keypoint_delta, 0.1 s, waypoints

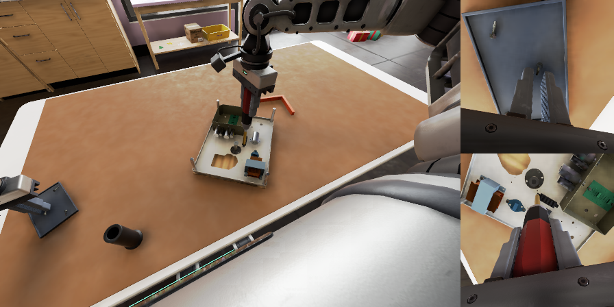R 52 292 371, -2 100 -1, -50 0 87, 31. L -548 467 142, 0 100 0, -87 0 -50, 11. Base. Head -25 54. Camera 1248, 0 81 59, 100 0 0

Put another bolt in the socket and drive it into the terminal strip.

R502502502482500525512500472 L500506500500500500500500500 B500500500 E501500
